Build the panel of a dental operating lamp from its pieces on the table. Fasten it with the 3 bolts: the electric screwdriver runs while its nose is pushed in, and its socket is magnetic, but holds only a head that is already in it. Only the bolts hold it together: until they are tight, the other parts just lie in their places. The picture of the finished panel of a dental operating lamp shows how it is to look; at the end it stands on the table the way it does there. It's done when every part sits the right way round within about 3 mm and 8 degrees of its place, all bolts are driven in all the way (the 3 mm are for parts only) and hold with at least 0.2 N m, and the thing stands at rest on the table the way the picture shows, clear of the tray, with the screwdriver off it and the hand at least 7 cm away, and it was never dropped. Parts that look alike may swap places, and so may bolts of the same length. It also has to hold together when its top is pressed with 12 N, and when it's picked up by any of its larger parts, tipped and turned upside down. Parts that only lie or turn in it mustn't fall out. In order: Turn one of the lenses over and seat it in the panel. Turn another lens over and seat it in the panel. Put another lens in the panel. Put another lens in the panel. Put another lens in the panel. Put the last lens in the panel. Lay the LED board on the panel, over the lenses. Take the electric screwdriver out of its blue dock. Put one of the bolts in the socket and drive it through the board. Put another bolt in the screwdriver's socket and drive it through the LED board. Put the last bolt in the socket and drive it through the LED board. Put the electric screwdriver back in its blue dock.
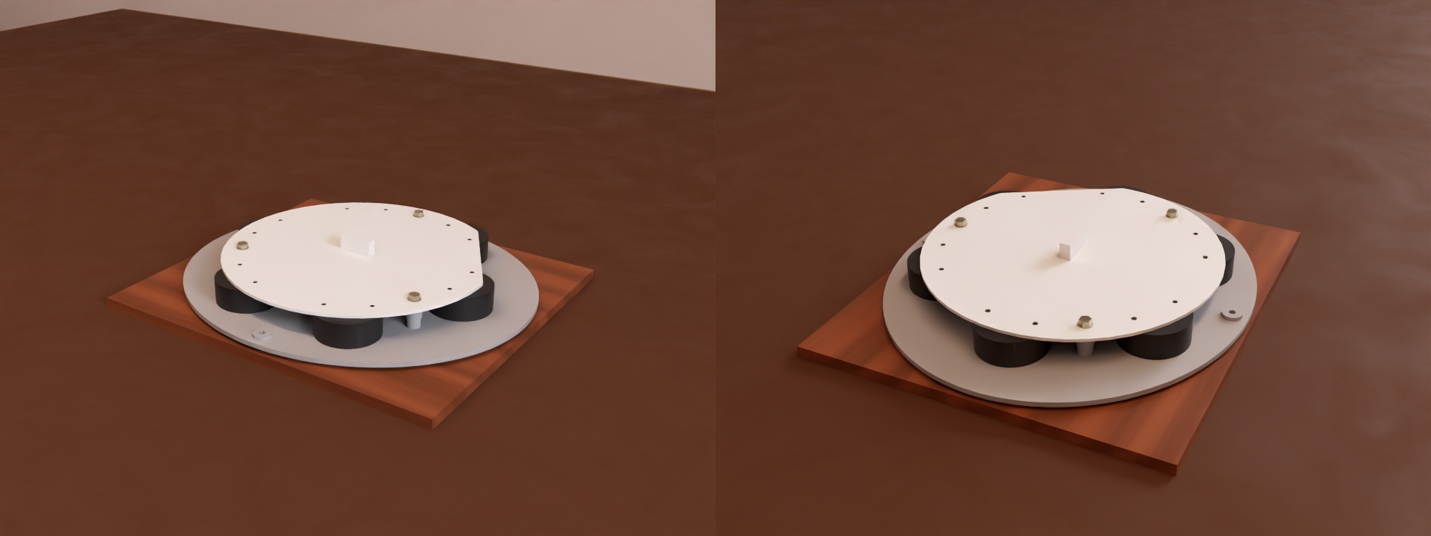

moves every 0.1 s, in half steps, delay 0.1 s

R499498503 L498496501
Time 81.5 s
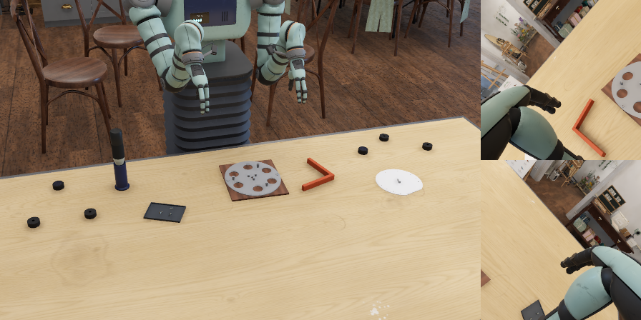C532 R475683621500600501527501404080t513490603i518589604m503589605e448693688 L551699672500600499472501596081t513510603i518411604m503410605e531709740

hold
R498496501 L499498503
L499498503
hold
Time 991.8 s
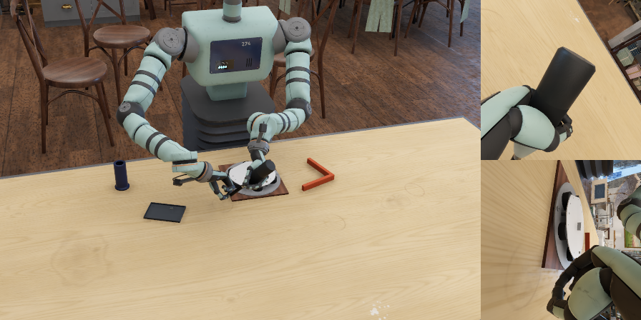C532 R497753599547582468556500583000t515533590i516544591m506536559e416706646 L508727580435522427437430534000t515459601i519450604m505461601e555720684

R502490503
R502492503
hold
R502494503
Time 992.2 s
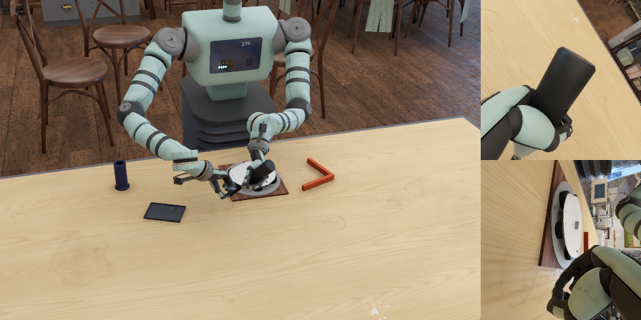C532 R497752599547582468556500583000t515533590i516544591m506536559e417705646 L508727580435522427437430534000t515459601i519450604m505462601e555720684

hold
R499494503
hold
R501494502
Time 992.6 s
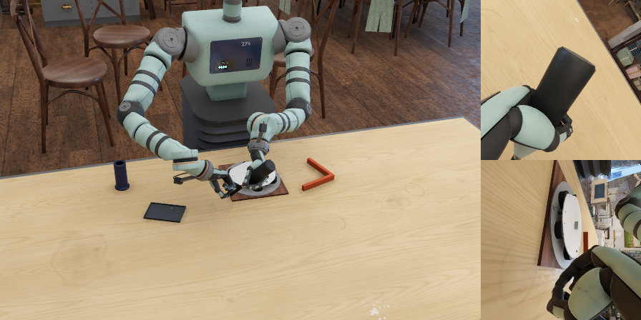C532 R497752599547582468556500583000t515533590i516544592m506536559e417705646 L508727580435522427437430534000t515459601i519450604m505462601e555720684

R503496501
hold
R504496502
R505496504
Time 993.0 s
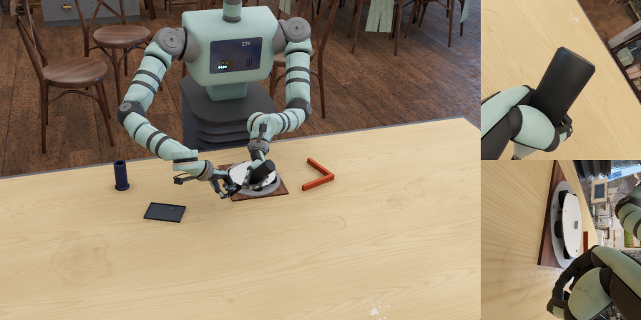C532 R497752599547582468556500583000t515533590i516544592m506536559e417705646 L508727580435522427437430534000t515459601i519450604m505462601e555720684

R503496505
R501494506
R498494504
R497494502
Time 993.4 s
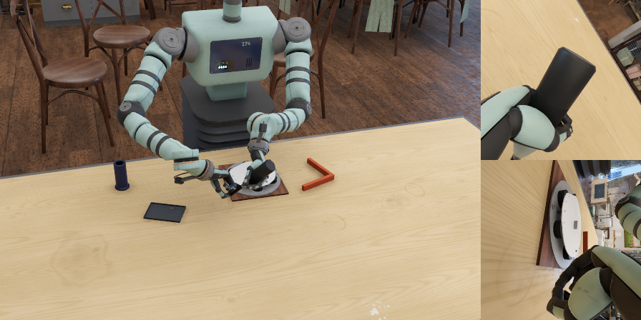C532 R498752599547582468556500583000t515533590i516544592m506536559e417705646 L508727580435522427437430534000t515459601i519450604m505462601e555720684

R498494501
R502496499
hold
R503496501
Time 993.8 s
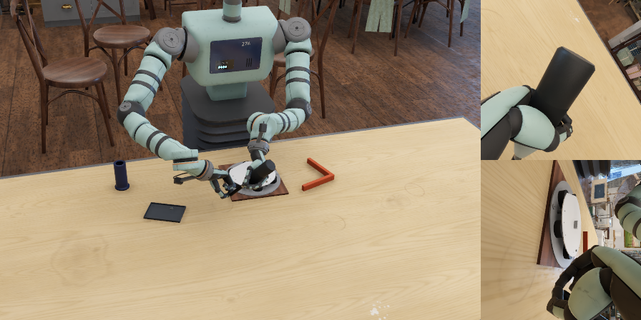C532 R497752598547582468556500583000t515533591i516544592m506536559e417705645 L508727580435522427437430534000t515459601i519450604m505462601e555720684

R504496502
R503496505
hold
R500494504
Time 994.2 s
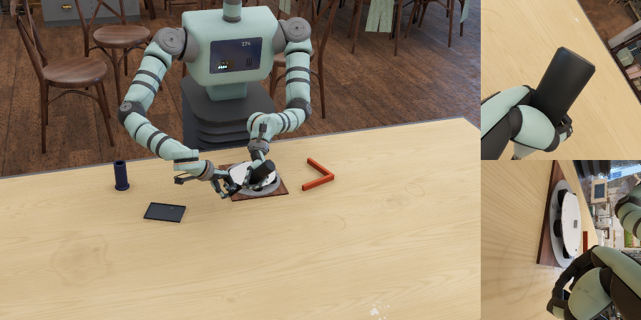C532 R498752599547582468556500583000t515533591i516544592m506536559e418705645 L508727580435522427437430534000t515459601i519450604m505462601e555720684

hold
hold
R500498504
R499502506
R494506506 L504492502
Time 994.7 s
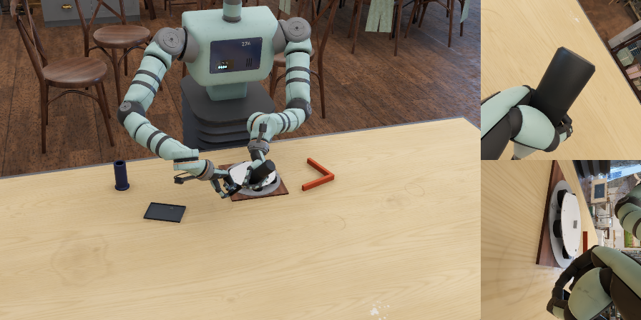C532 R498751599547582468556500583000t515533591i516544592m506536559e417705645 L508727580435522427437430534000t515459601i519450604m505462601e555720684

R491508508 L506486501
R490512514 L510478496
R488512519 L514470492
R493504516 L517464489
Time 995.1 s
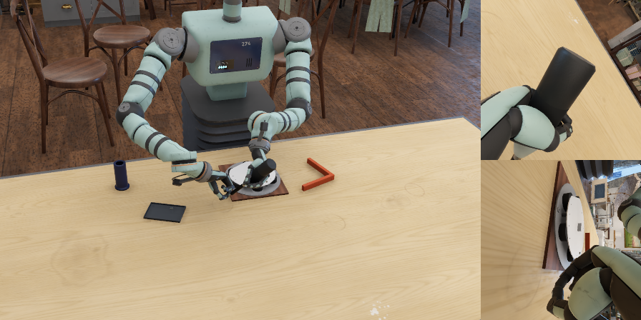C532 R496754600547582468556500583000t515533590i516543591m506536559e416707647 L509725579435522427437430534000t515459601i519450604m505462601e555719683

L518460487
R500496504 L515468491
L511478495
hold
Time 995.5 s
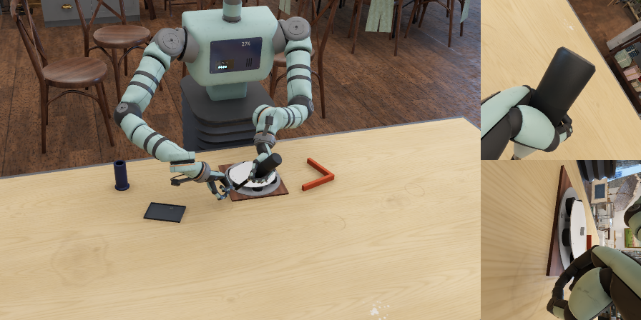C532 R495755602547582468556500583000t515533590i516543591m506536559e414707648 L512718576435522427437430534000t515459601i519450604m505462601e556715680

L502492503
hold
hold
R501496502
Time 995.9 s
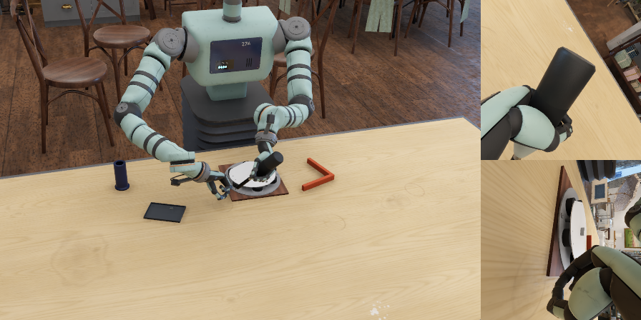C532 R495755602547582468556500583000t515533590i516543591m506536559e414707648 L513717576435522427437430534000t515459601i519450604m505462601e556715680

hold
hold
hold
hold
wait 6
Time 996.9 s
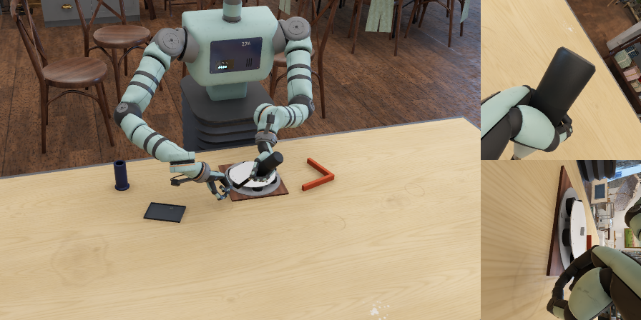C532 R495755602547582468556500583000t515533590i516543591m506536559e414707648 L513717576435522427437430534000t515459601i519450604m505462601e556715680

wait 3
Lm500503499
hold
hold
Lt500491496m499503498
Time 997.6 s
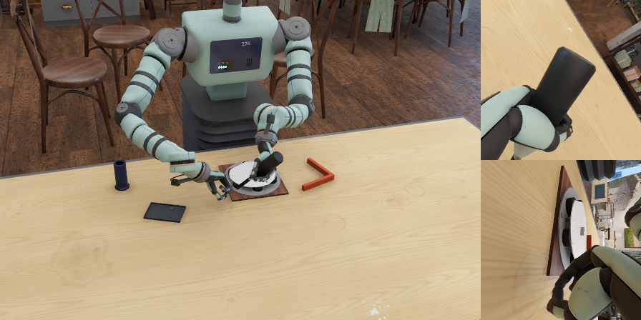C532 R495755602547582468556500583000t515533590i516543591m506536559e414707648 L513717576435522427437430534000t515459601i519450604m505461601e556715680

hold
hold
hold
hold
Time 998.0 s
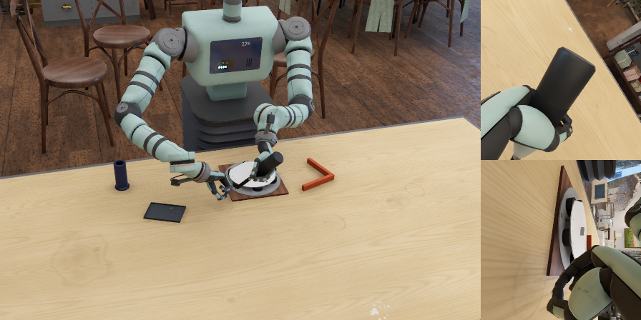C532 R495755602547582468556500583000t515533590i516543591m506536559e414707648 L513717576435522427437430534000t515459601i519450604m505462600e556715680

hold
hold
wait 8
Lm500502499
hold
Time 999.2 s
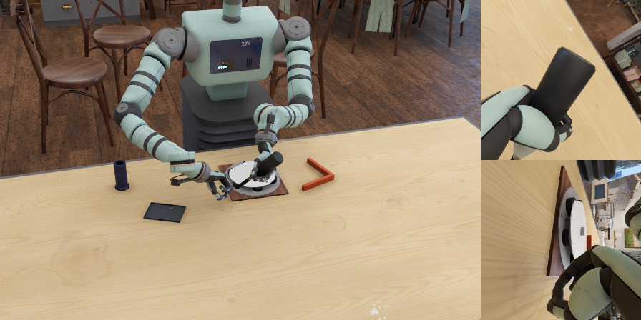C532 R495755602547582468556500583000t515533590i516543591m506536559e414707648 L513717576435522427437430534000t515459601i519450604m505462600e556715680

hold
hold
hold
hold
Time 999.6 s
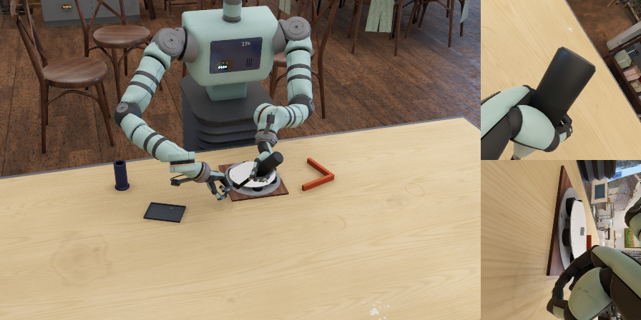C532 R495755602547582468556500583000t515533590i516543591m506536559e414707648 L513717576435522427437430534000t515459601i519450604m505461601e556715680

hold
hold
hold
hold
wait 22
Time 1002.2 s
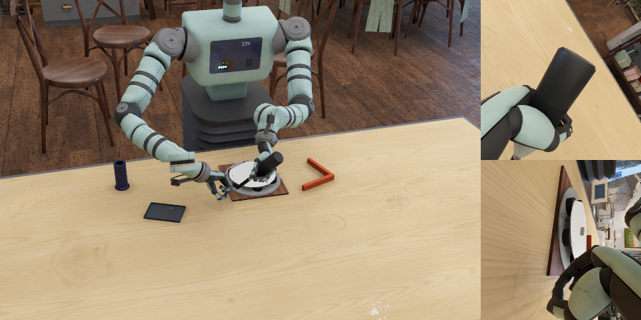C532 R495755602547582468556500583000t515533590i516543591m506536559e414707648 L513717576435522427437430534000t515459601i519450604m505461601e556715680

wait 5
Lm500502500
hold
hold
hold
hold
Lm499503498
hold
hold
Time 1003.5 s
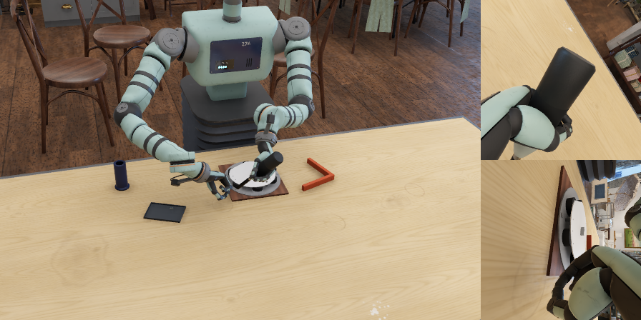C532 R495755602547582468556500583000t515533590i516543591m506536559e414707648 L513717576435522427437430534000t515459601i519450604m504461601e556715680

hold
hold
hold
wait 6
Li499504499
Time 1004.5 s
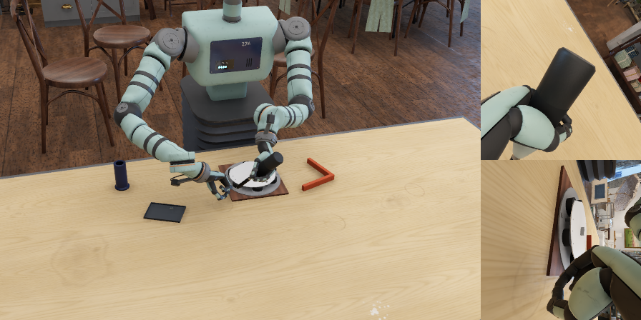C532 R495755602547582468556500583000t515533590i516543591m506536559e414707648 L513717576435522427437430534000t515459601i519449604m504461601e556715680

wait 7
Lm500502500
hold
hold
hold
hold
hold
Lm500503498
hold
hold
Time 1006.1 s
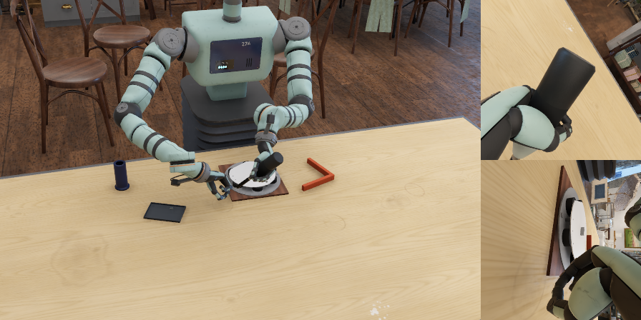C532 R495755602547582468556500583000t515533590i516543591m506536559e414707648 L513717576435522427437430534000t515459601i519449604m504461601e556715680

Lm501502499
hold
hold
hold
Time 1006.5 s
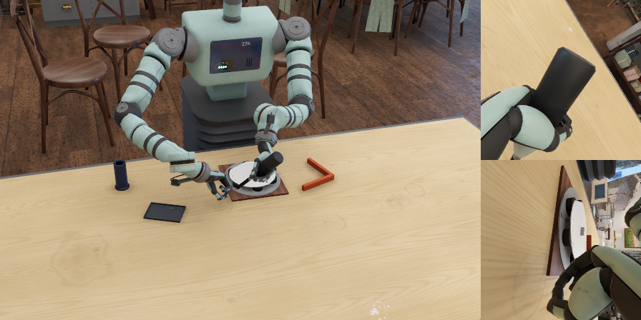C532 R495755602547582468556500583000t515533590i516543591m506536559e414707648 L513717576435522427437430534000t515459601i519449604m505461601e556715680

hold
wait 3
R500494504
R502486503
R501476502
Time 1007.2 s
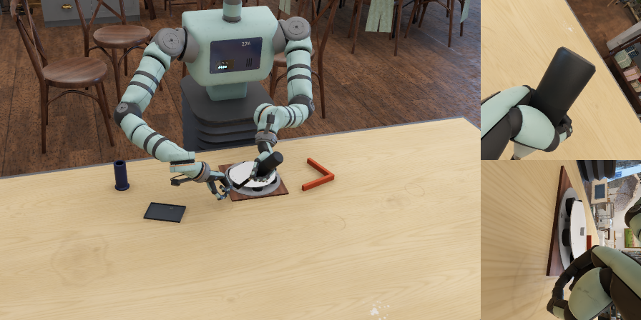C532 R495755602547582468556500583000t515533590i516543591m506536559e414707648 L513717576435522427437430534000t515459601i519449604m505461601e556715680

R501462502e495478489
R501452502 Le506492494
R500448504
R500450504
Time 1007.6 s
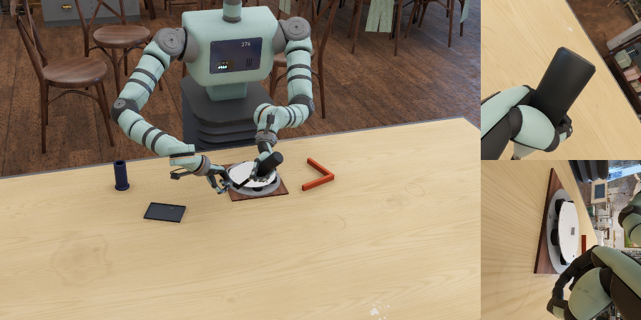C532 R495748602547582468556500583000t515533590i516543591m506536559e412703646 L513717576435522427437430534000t515459601i519449604m505461601e557714680

R500464504
R502476503
hold
R501494502
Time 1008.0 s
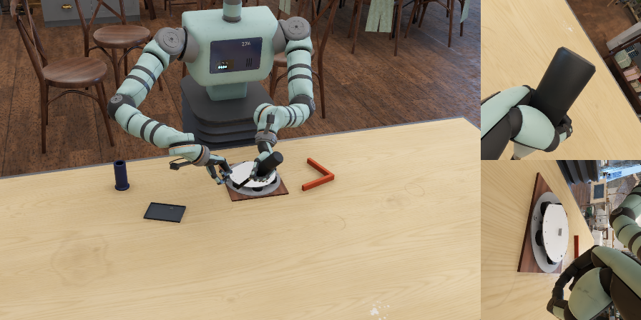C532 R495740602547582468556500583000t515533590i516543591m506536559e410699645 L513717576435522427437430534000t515459601i519449604m505461601e557714679

hold
hold
hold
hold
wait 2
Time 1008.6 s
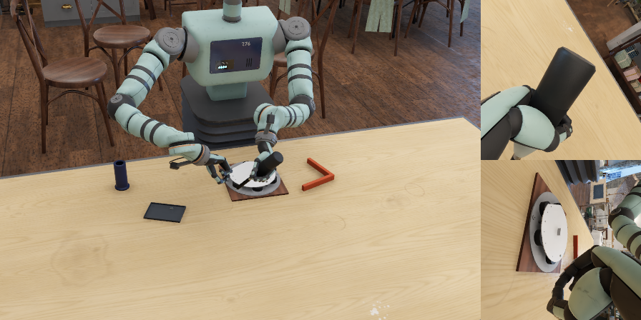C532 R495740602547582468556500583000t515533590i516543591m506536559e410699645 L513717576435522427437430534000t515459601i519449604m505461601e557714679

R502496503
hold
B500495500
B500483500
B500470500
B501458500
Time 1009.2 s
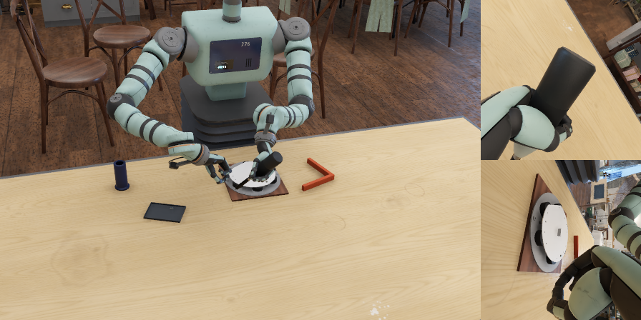C532 R492740601547583468556501583000t515533590i516543591m506536559e404699643 L510717575435522427438430534000t515459601i519449604m505461601e550714677

B501449500
B501443500
B501441500
B501442500
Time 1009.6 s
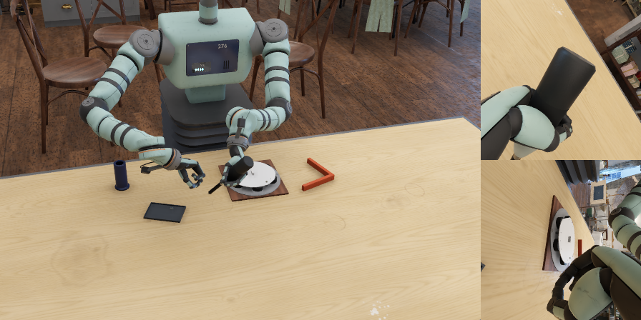C532 R471740594547582468556500583000t515533590i516543591m506536559e387699638 L489717569435522427437430534000t515459601i519449604m505461601e533714672

B501447500
B500455500
B500465500
B500478500
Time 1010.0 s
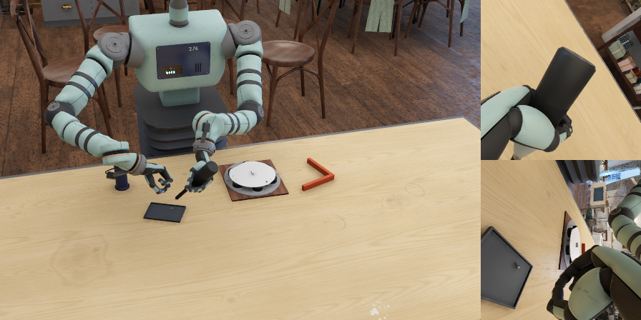C532 R446740587548582468556500583000t515533590i516543591m506536559e361699630 L464717561435523427437430534000t515459601i519449604m505461601e508714665

hold
hold
hold
hold
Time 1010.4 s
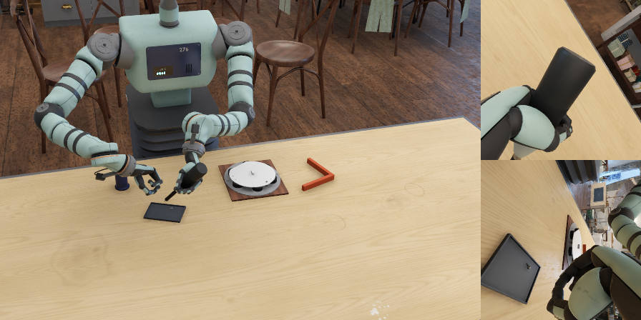C532 R443740586547582468556500583000t515533590i516543591m506536559e359699630 L462717560435522427437430534000t515459601i519449604m505461601e506714664

hold
hold
hold
hold
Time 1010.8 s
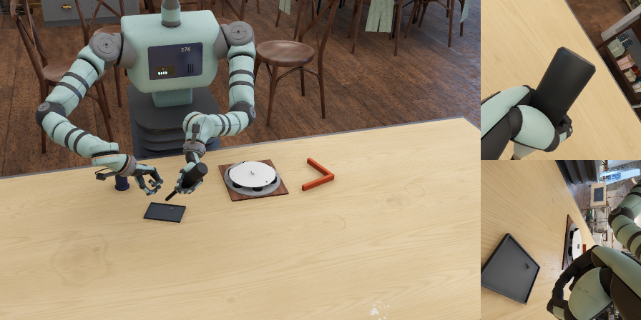C532 R443740586547582468556500583000t515533590i516543591m506536559e359699630 L461717560435522427437430534000t515459601i519449604m505461601e505714664

hold
hold
hold
hold
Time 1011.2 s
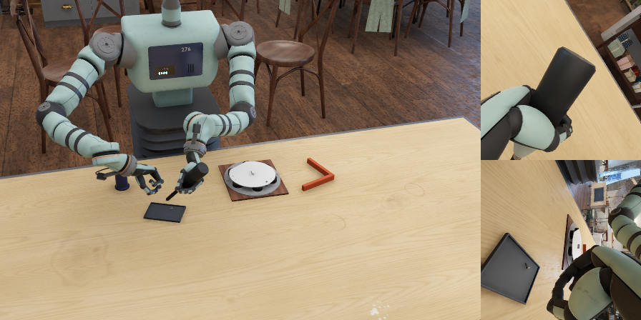C532 R444740586547582468556500583000t515533590i516543591m506536559e359699630 L462717561435522427437430534000t515459601i519449604m505461601e506714664

hold
hold
hold
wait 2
Li500503499
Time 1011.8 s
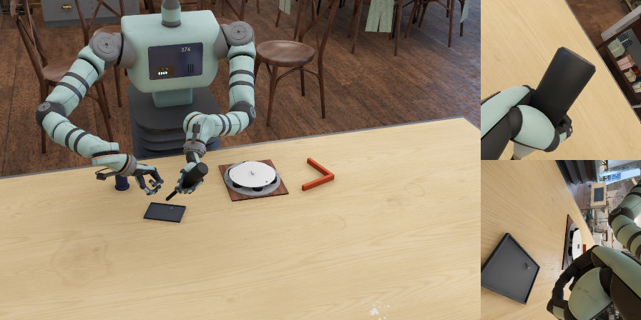C532 R444740586547582468556500583000t515533590i516543591m506536559e359699630 L462717560435522427437430534000t515459601i519449604m505461601e506714664

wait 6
Lm499503499
hold
hold
hold
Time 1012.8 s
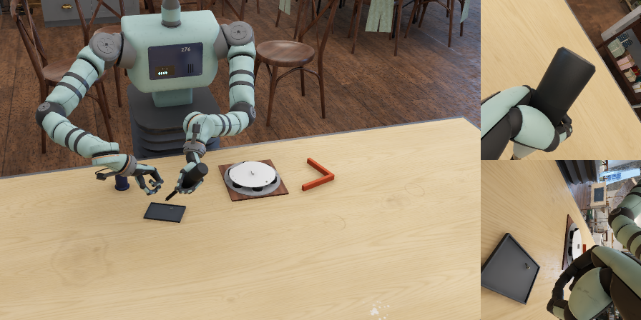C532 R443740586547582468556500583000t515533590i516543591m506536559e359699630 L462717560435522427437430534000t515459601i519449603m505461601e506714664

Lt500492497
hold
hold
Lm500502499
Lt500491496
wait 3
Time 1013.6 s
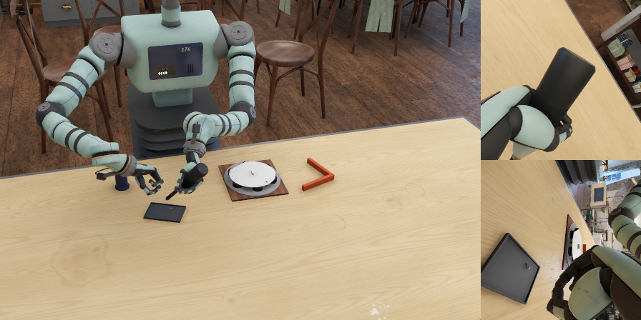C532 R443740586547582468556500583000t515533590i516543591m506536559e359699630 L462717560435522427437430534000t515459601i519449603m504461601e506714664

hold
hold
hold
hold
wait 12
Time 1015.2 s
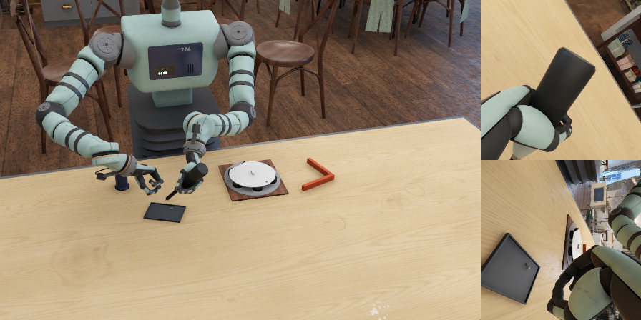C532 R443740586547582468556500583000t515533590i516543591m506536559e359699630 L462717560435522427437430534000t515459601i519449603m504461601e506714664

hold
hold
hold
hold
hold
Lm500503499
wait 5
R502490503 L506488501
R503480505 L512482500
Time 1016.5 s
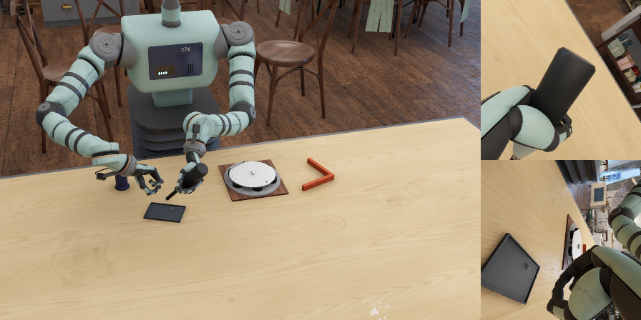C532 R443740586547582468556500583000t515533590i516543591m506536559e359699630 L462717560435522427437430534000t515459601i519449603m505461601e506714664

R509474511504504502500 L529476501498504497500i500503500
R518474517509508504500 L545472505495508496500
R530480526515512505500 L563474515491512494500
R541488536521516508500 L580478526488518491500i499504499e576514524
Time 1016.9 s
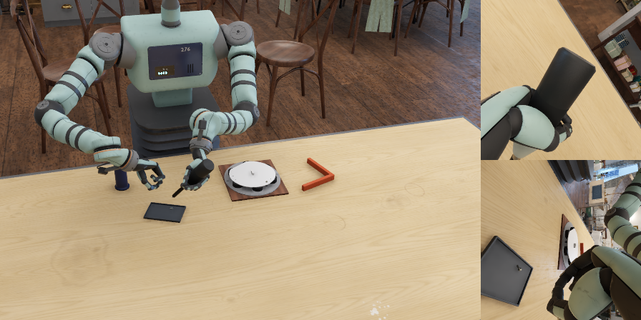C532 R445736588545584470558498581000t515533590i516543591m506536559e359697629 L467713560434522429437432537000t515459601i520449604m505461601e510714664

R551496541524518509500 L588484532484522489500
R554502542525520510500 L591490538483524487500
R551504541527522509500 L585492546484524489500i500504499e590510550
R550506542527522509500 L577492556484522489500
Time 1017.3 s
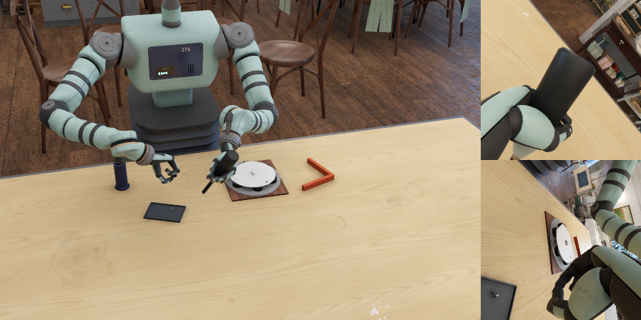C532 R455736596535591480570489571000t515533590i516543591m506536559e364696626 L486711567425520437439442554000t515459601i519449604m505461601e527718672

R550506542527522509500 L568492568484522489500
R549506545527522509500 L556490579485522491500
R550506542527520509500 L547492584486522492500
R549506541527520509500 L546494587486520490500
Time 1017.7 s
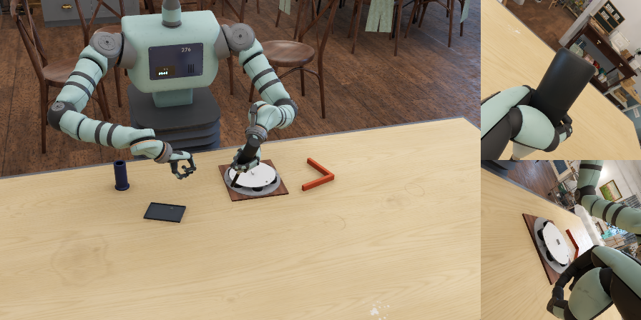C532 R466739606525597494582482555000t515533590i516543591m506536559e371696624 L500710581418519447445454569000t515459601i520449604m505461601e545720686

R550504542527522509500e540496492 L545494588486520490500
R548504543527522509500 L543494589488522491500
R548504543527522509500 L532496590488520491500
R548508543527522509500 L522500592488520491500
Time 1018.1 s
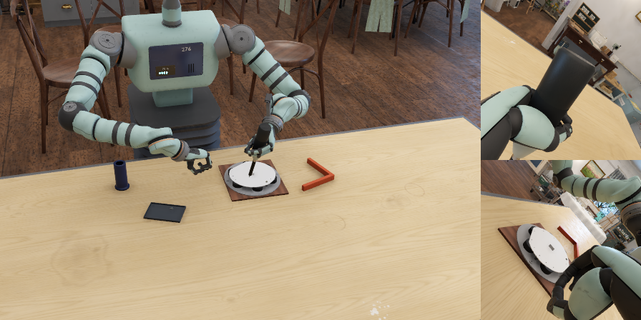C532 R477741615518598512591479536000t515533590i516543591m506536559e379695622 L510709601412521457453466581000t515459601i520449604m505461601e558719705

R548508543527522509500 L511502594488520491500
R546508544527522509500 L501504596488518491500
R545508543527522509500 L494504597488518491500
R547508542527522509500 L494504597488518491500
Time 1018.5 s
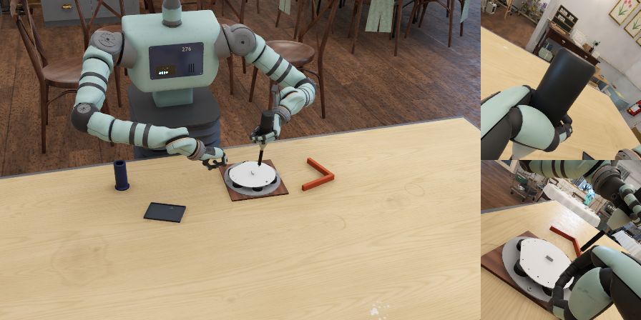C532 R488743625513595529597482516000t515533590i516543591m506536559e389696622 L513711622408523467462477590000t515459601i520449604m505461601e564717725

R549510541524522509500e546502502 L495506595489518493500e494496586
R546510540524522509500 L492510590489518493500t501492497
R545510538527522509500 L491516576491516494500
R545510538527522509500 L492522559494512494500
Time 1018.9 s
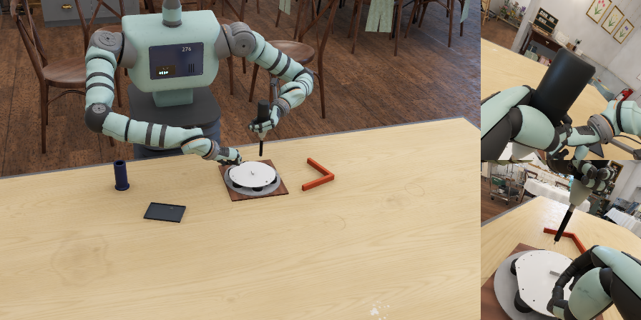C532 R499746635512588546599489496000t515533590i516543591m506536559e399697623 L512713642406526476472488595000t515459601i520449604m505461601e563716745

R542514538524520509500 L494528536495508496500
R536518532520518506500 L497530518
R526522524514512503500 L500524507
R515526517508508502500 L499516503
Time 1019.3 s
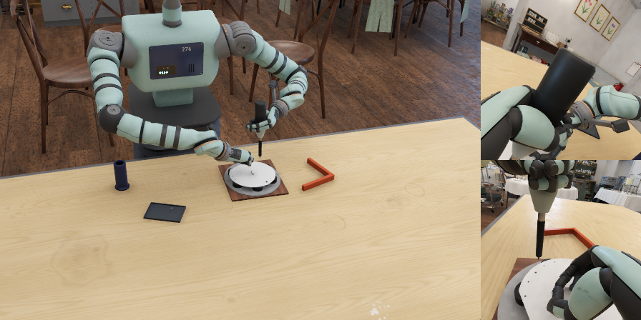C532 R509750643514579560598498479000t515533590i516543591m506536559e408699625 L512719651406527480477492597000t515460601i520449604m505462601e558718754

R505522509 L497506502
R499514503
R497506502500500500500
hold
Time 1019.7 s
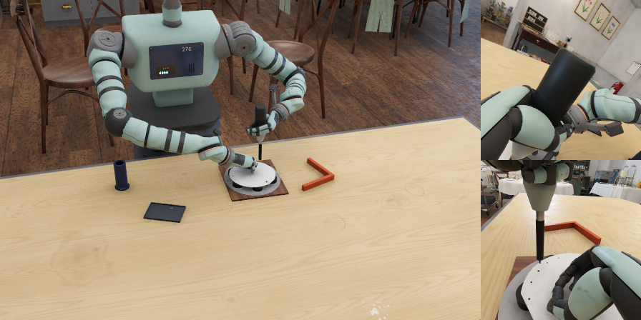C532 R511755645515576563597500476000t515533590i516543591m506536559e410703628 L512722651406527481478492597000t515460601i520449604m505462601e557719755

hold
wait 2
Lm500502499
hold
hold
